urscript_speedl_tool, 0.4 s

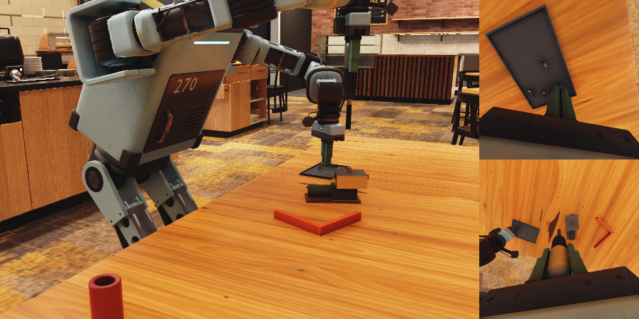R 268 55 1157, -1 100 -1, 4 -1 -100, 32. L 264 352 1406, 0 100 1, -39 -1 92, 3. Base. Camera 369, 0 24 97, 100 1 0

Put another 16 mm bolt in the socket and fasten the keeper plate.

speedl(in_tool([0.000, 0.000, 0.000, 0.00, 0.00, 0.00]), a=5) # right
rq_move(255) # right
speedl(in_tool([0.012, -0.034, -0.078, 0.19, 0.11, -0.17]), a=5) # left
rq_move(255) # left
set_base([0.000, 0.000, 0.000])
